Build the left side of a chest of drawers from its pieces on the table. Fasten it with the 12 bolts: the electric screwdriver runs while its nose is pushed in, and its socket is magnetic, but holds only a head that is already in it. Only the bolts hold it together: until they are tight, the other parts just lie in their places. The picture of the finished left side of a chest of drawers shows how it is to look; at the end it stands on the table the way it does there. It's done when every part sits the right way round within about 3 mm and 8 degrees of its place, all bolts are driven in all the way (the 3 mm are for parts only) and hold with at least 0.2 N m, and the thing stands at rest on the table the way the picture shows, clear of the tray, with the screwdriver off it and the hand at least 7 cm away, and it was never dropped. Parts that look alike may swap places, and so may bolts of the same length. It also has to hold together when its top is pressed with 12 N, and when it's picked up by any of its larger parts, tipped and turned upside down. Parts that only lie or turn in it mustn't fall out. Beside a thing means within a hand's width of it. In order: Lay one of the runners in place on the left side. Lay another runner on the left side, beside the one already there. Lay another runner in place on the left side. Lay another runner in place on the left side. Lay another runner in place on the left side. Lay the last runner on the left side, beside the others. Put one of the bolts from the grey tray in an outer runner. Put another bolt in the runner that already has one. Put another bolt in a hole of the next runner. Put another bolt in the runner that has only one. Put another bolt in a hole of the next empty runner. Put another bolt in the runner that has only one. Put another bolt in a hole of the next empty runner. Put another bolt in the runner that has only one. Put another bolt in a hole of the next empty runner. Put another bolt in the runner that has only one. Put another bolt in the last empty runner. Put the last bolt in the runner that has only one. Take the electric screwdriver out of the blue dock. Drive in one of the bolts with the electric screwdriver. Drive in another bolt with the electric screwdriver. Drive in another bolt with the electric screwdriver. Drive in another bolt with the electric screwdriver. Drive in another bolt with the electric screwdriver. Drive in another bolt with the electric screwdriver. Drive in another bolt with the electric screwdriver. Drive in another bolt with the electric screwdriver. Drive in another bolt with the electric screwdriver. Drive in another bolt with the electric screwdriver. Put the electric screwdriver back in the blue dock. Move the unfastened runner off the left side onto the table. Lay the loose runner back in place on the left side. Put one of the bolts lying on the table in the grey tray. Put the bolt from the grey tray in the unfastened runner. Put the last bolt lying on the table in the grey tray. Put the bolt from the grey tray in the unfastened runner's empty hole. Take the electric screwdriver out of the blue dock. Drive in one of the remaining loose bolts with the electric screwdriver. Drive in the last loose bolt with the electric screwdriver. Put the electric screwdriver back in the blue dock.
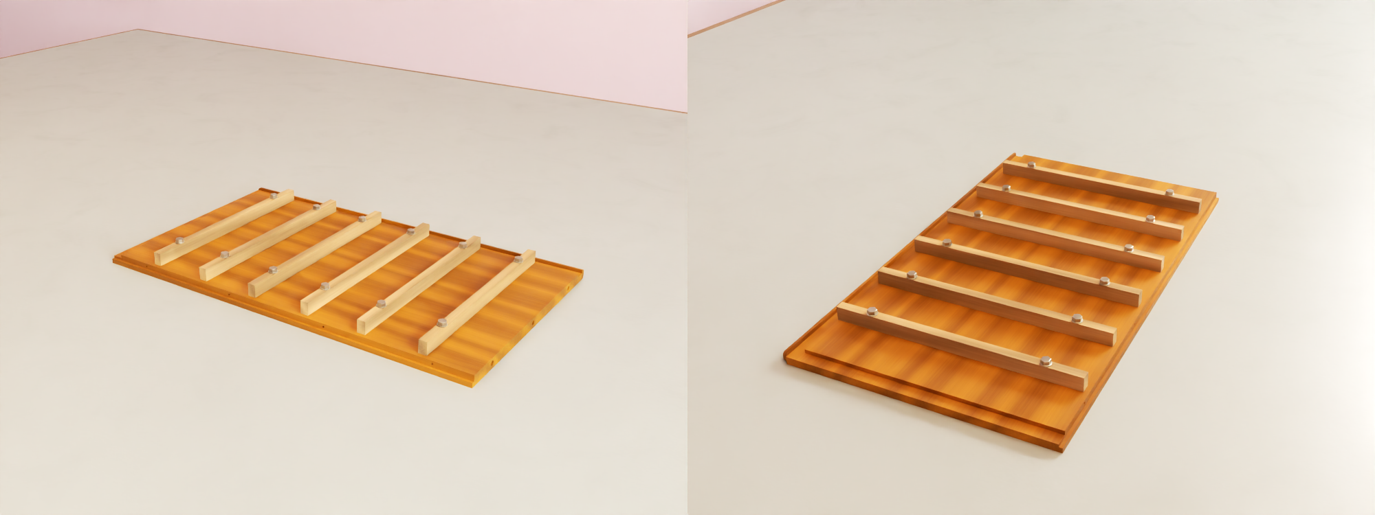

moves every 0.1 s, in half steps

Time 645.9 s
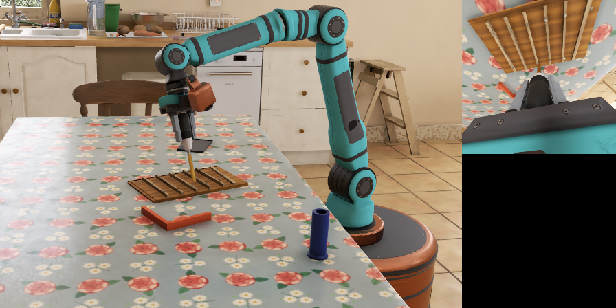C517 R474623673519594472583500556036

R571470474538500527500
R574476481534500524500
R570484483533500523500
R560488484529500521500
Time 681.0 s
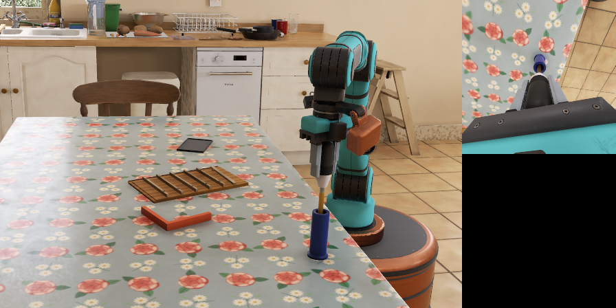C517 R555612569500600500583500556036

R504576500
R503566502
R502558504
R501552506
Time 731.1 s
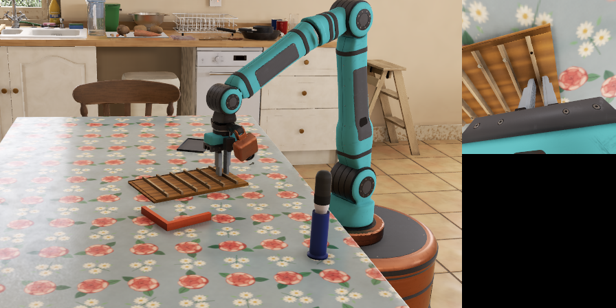C517 R499656695501600500584499554015

hold
hold
hold
R502498501500500500497
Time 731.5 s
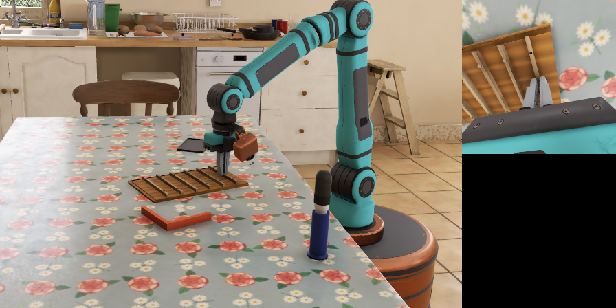C517 R499656695500600500584500554005

hold
hold
R502498501500500500507
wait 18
R503496499
hold
hold
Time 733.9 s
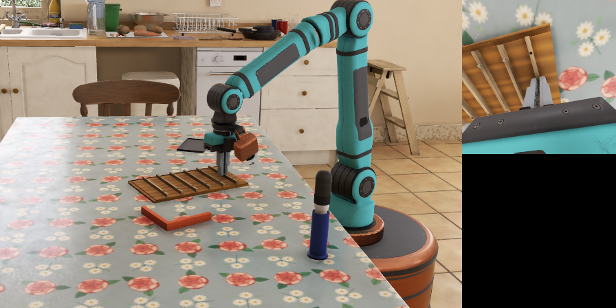C517 R499656695500600500584500554005

hold
hold
R500498500
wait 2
R502498501500500500515
R502496501500500500510
hold
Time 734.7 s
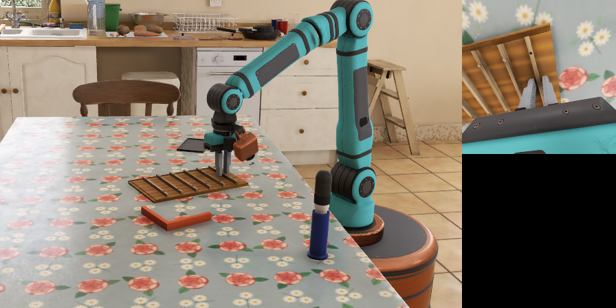C517 R499656695500600500584500554015

hold
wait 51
R502490501
R502472501
R505450508500506500506
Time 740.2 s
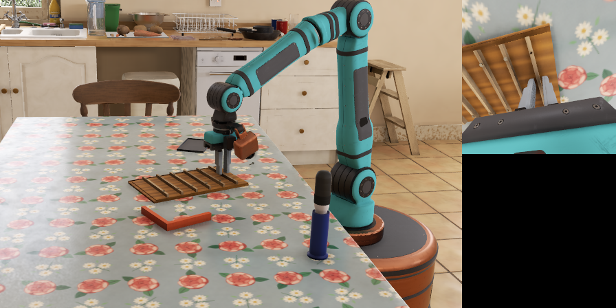C517 R499654695500600500584500554019

R510434521502520501500
R519438536503536502500
R530458550505552503500
R536480559508564503505
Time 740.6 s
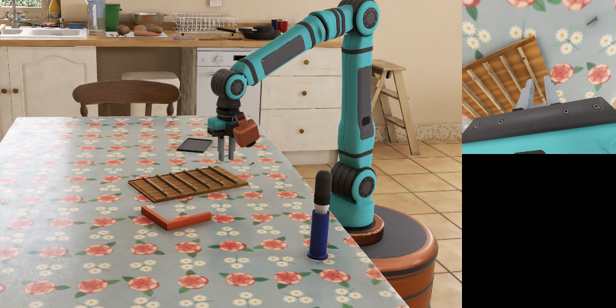C517 R502645700500600502593500537026

R539496565511570502500
R539502565511572502504
R538504567511570502500
R539502565509570501504
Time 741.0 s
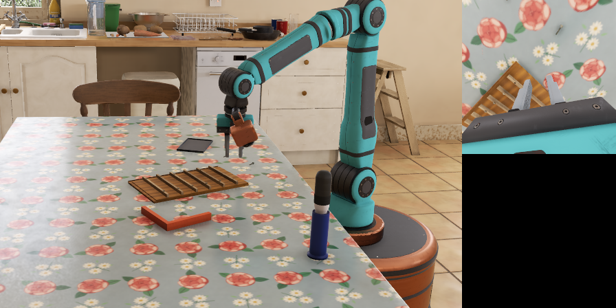C517 R508646709500600507600500503030

R540502566510570499500
R542502565509572497505
R542500565509572497500
R538502563509570497503
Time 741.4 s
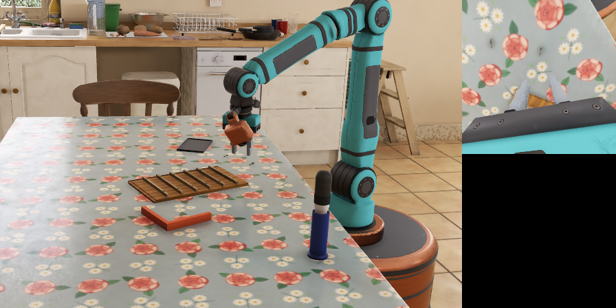C517 R515646720506599511592499460042

R537500557508564498500
R531500551507556497500
R526500541505544496500
R518500528504532498500
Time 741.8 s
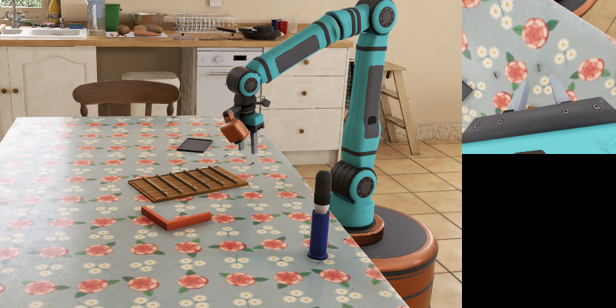C517 R520647727510599512577500436042

hold
R506498509501508498505
R503498502
R502498501500500500500
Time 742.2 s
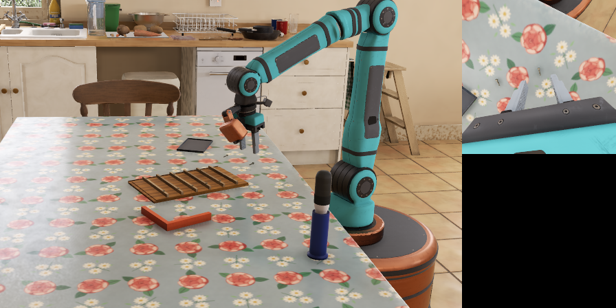C517 R521647729513598512572499430047

R502498501500500500497
hold
hold
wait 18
R502488501
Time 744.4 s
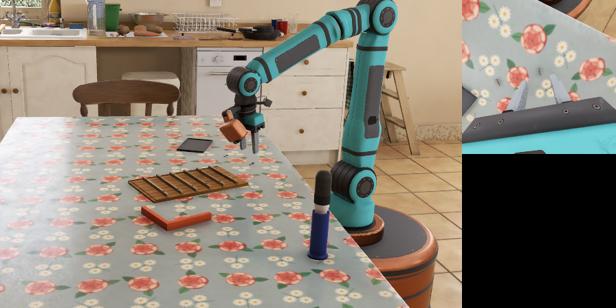C517 R521647729513598512572499430044

R502472501
R507468504497500505483
R514482511488498511500
R520514517482498517483
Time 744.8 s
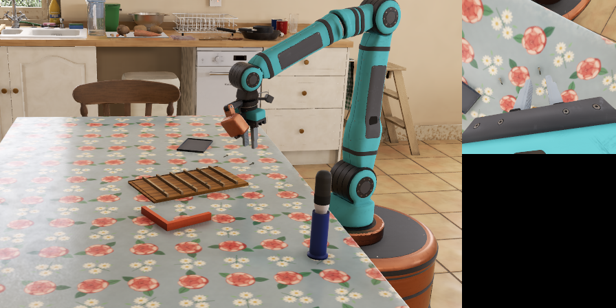C517 R522643729510599509572500431017

R520548520480500520500
R516568515482500517500
R512570510
R507560504494500506500
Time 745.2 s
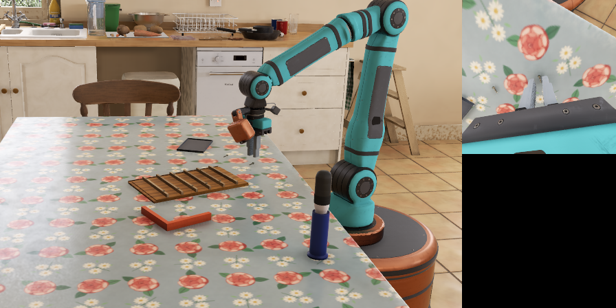C517 R524653732501600501572500431015

R506546502
R504532500499500502503
R502518501
R502506501499500502495
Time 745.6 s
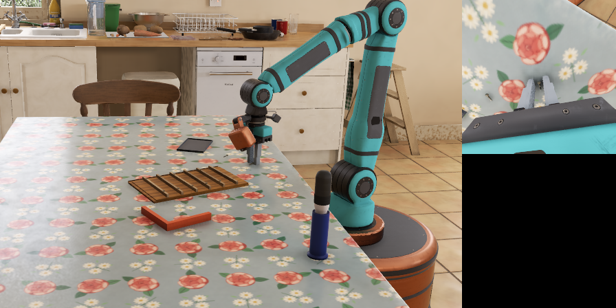C517 R525659732500600500572500431018

hold
hold
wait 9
R498500499
R497500498
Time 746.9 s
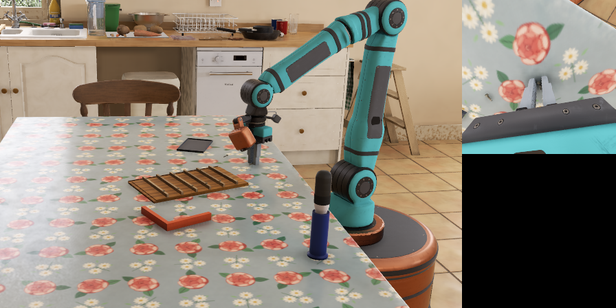C517 R525659732500600500572500431013

hold
hold
hold
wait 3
R502498501500500500494
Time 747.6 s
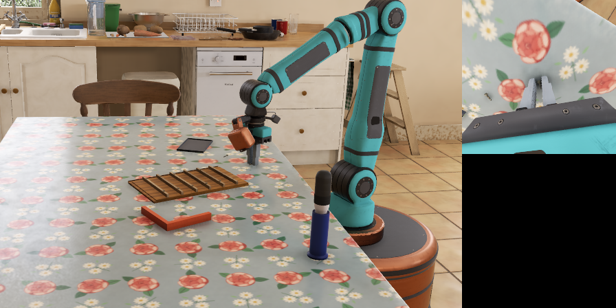C517 R524659731500600500572500431013

hold
hold
hold
R502498501500500500497
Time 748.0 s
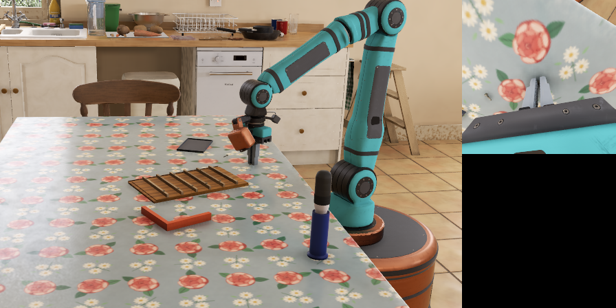C517 R524659731500600500572500431006

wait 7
R499484502
R498466503
R487444513500506500500
R473430528500516500500
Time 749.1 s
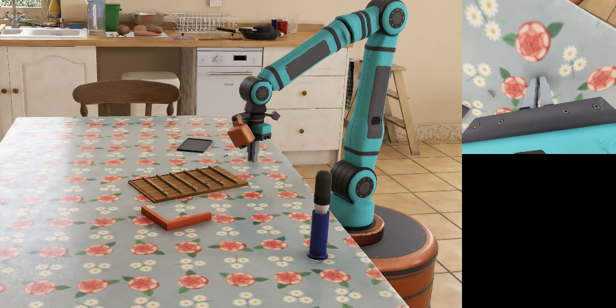C517 R524655732500600500572500431006

R447440549500532500500
R426460571500544500500
R409484586500554500500
R399498594500558500500
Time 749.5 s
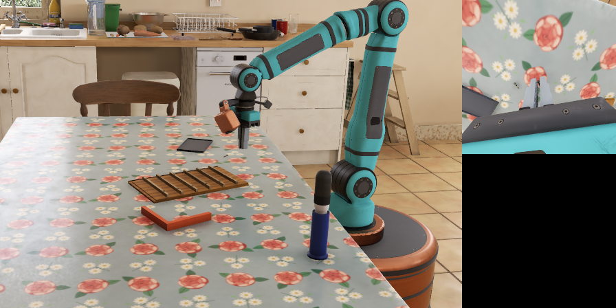C517 R514648741500600499557499418006

R397504598502560501500
R394502598502560501500
R397502598502560501500
R398502596502560501500
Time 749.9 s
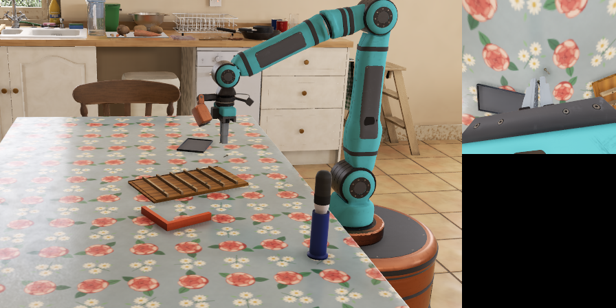C517 R498648756501600499527499404006

R403504595502560501500
R404504593503558499500
R414510582502552501500
R426520571502544501500
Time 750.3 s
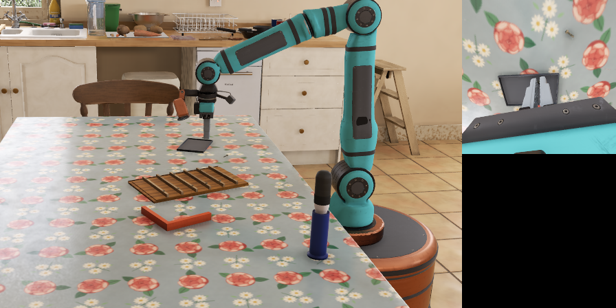C517 R483649771501600499496499400006

R449530550502532501500
R472536529502520501500
R487536513
R498534503
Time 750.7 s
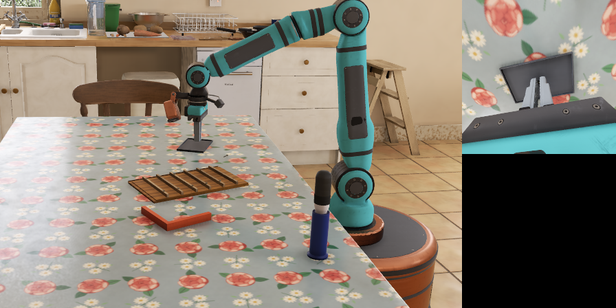C517 R476655777501600499481500402006

R499524502
R502514501
hold
hold
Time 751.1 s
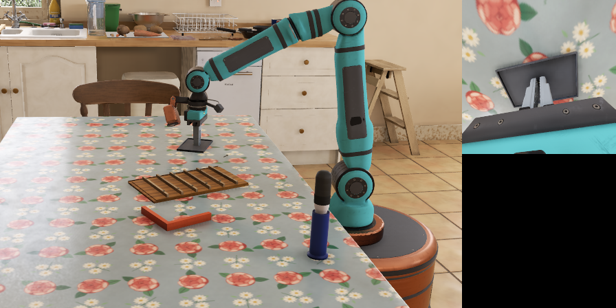C517 R476658777501600500481500402006

R503498499
hold
R503498499500500500507
hold
hold
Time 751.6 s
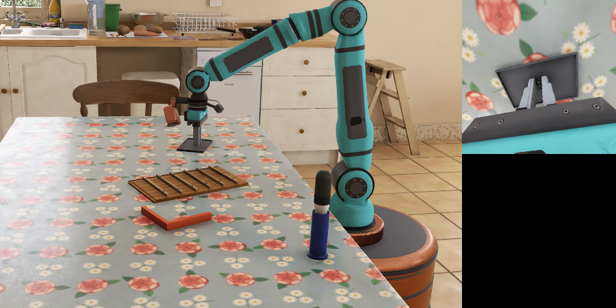C517 R476658777501600500481500402013

hold
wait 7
R501496498500500500509
R499488502499500497500
R494476501498500492514
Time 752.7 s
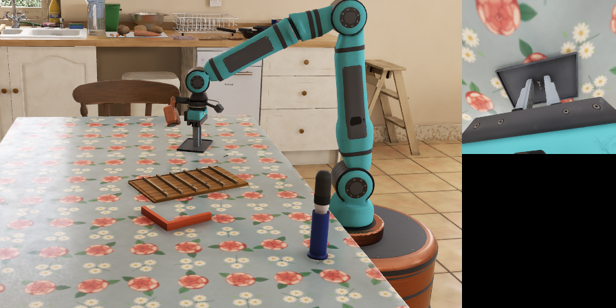C517 R476658777501600500481500402022

R489460502496500483500
R484448502495500478508
R483446504496500476500
R486450503497500479500
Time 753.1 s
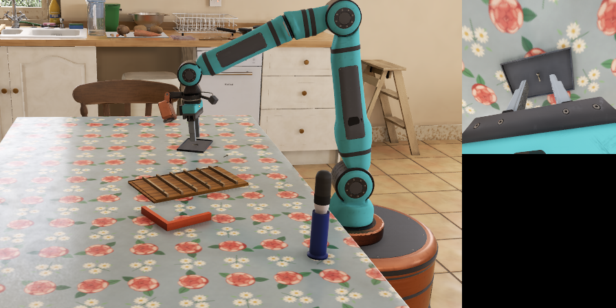C517 R473651778511599498481500402044

R492464502498500484500
hold
R500490500
hold
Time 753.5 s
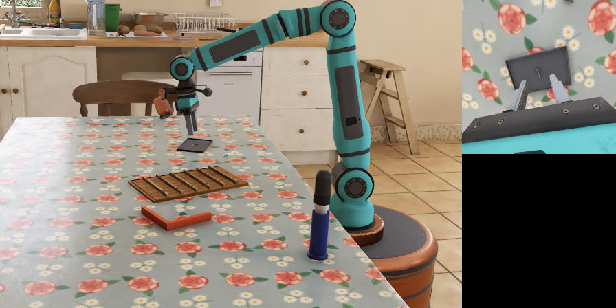C517 R472647778517598497481500402044

hold
hold
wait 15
R502496501501500503497
R502498501501500513507
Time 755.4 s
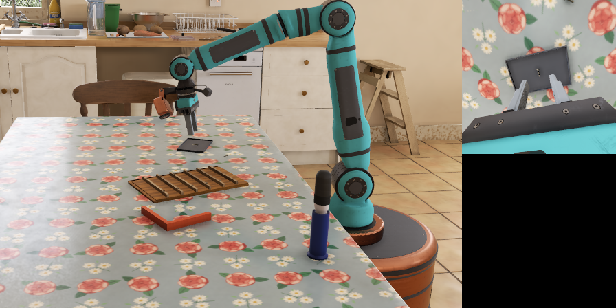C517 R472647778517598497481500402041

R500498500504500524490
R500500500507500540494
R498498499510500554486
R497498501511500564500
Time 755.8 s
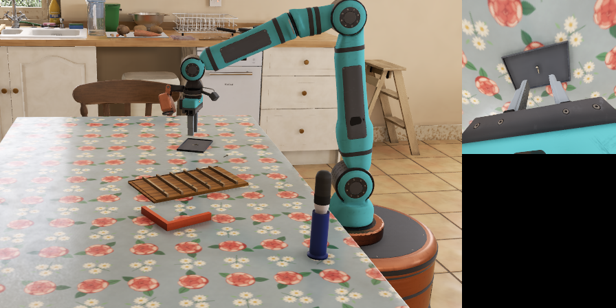C517 R471648778497600501481500402039

R496496502513500572479
R498494503513500575500
R498492503513500575495
R499490502511500571500
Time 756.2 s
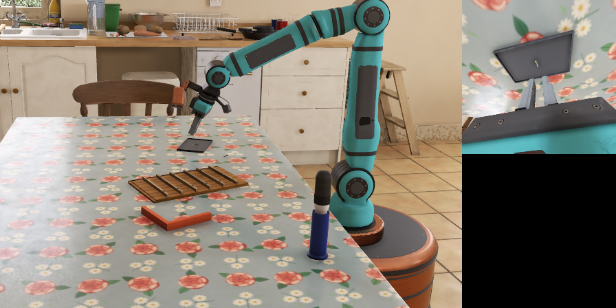C517 R471648779459591509480501402015

R497490501511500564497
R500490500509500553500
R502492497506498539500
R504494498504498524500
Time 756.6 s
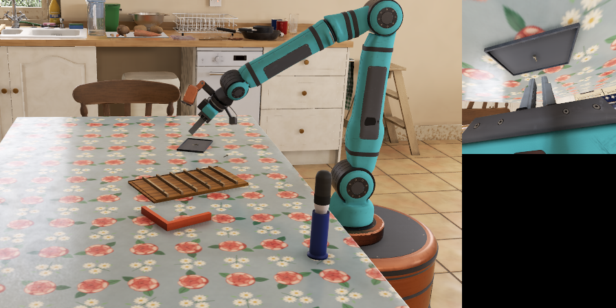C517 R470647779436576513480500402012

hold
hold
hold
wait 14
R508508498
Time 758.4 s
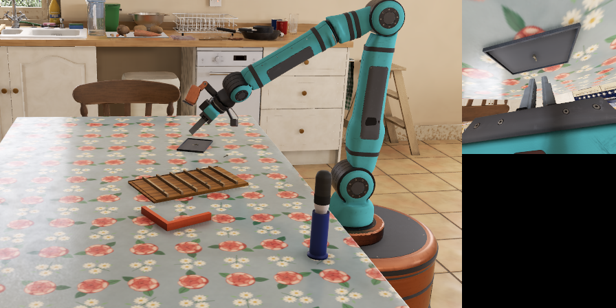C517 R470647779434573514480500402012

R514520497
R520536494500498500500
R523546494
R519548496
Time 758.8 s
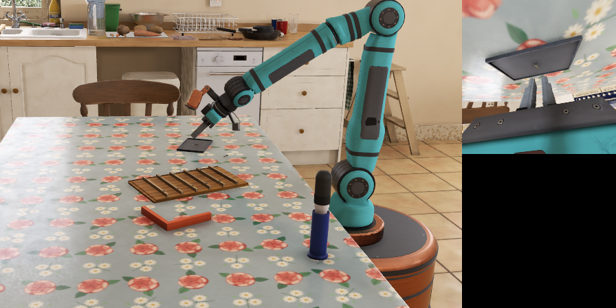C517 R472651778433573513481500402012

R514542497500498500500
R508528498
hold
hold
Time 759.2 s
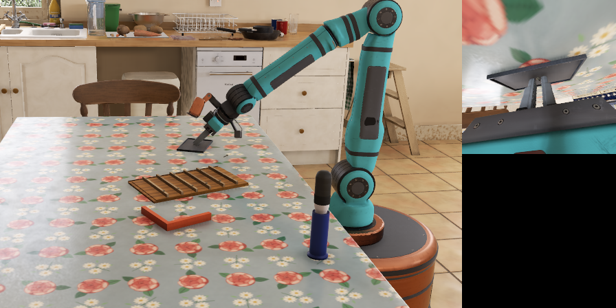C517 R474657777433573513482501402012

hold
hold
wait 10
R502498501500500500497
hold
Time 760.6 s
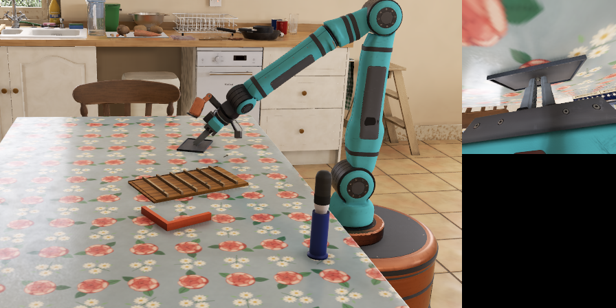C517 R474657777433573513482500402008

R502498501500500500497
hold
hold
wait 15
R502490501498500496500
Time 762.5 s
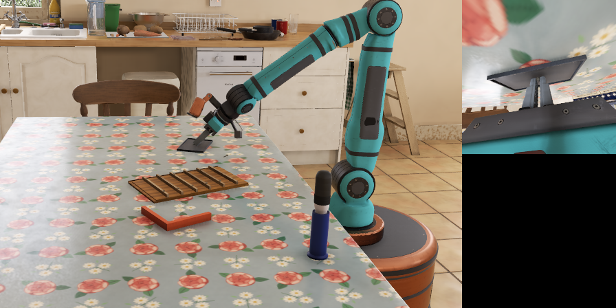C517 R474657777433573513482500402006

R500472500498500489500
R505458489496504476500
R512450470493512462500
R520456444488520452500
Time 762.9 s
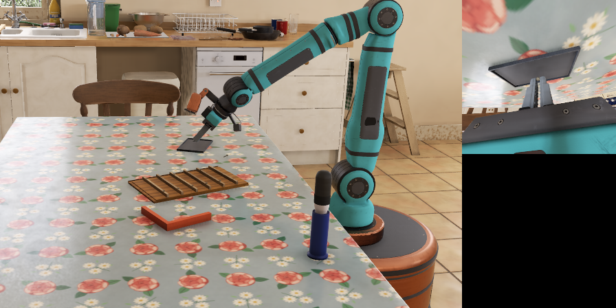C517 R474652776441580513480500402006

R526470419485528445500
R527482403482534443500
R528490394480538442500
R530490391476540444500
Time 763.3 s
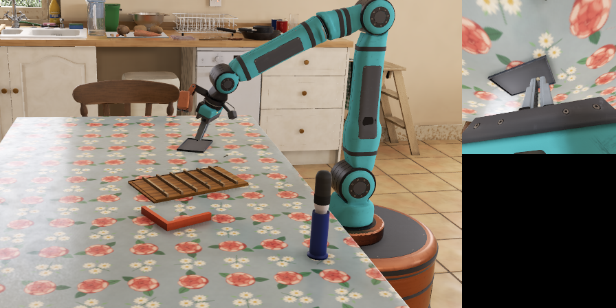C517 R478648763469594512464500407006

R531488389474542445500
R532488387471542446500
R530486386470542447500
R529486385466540449500
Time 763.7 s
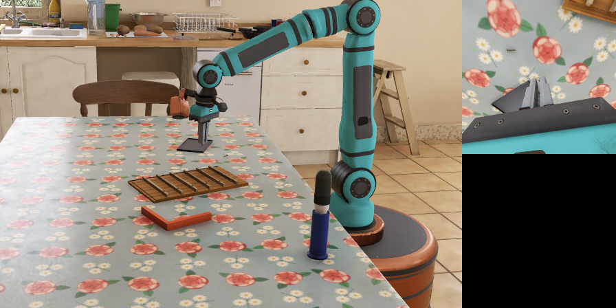C517 R482647745498600501444500417006

R526486381462540452500
R525484380459540452500
R524482382457542456500
R523488386458540458500
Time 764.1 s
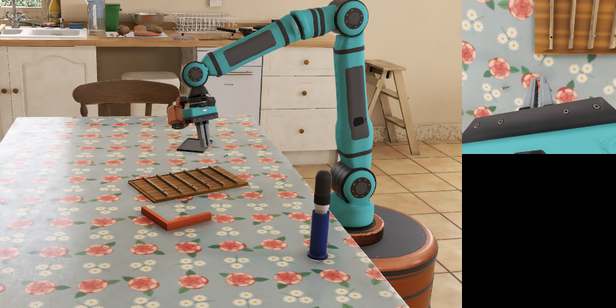C517 R485645729519596481429500429006

R523498394460536467500
R524514411467528474500
R522528436479518484500
R518528461489510491500
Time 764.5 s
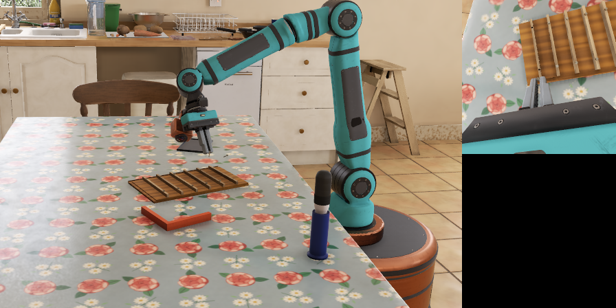C517 R488646711529585456417500444006

R512520482
hold
hold
hold
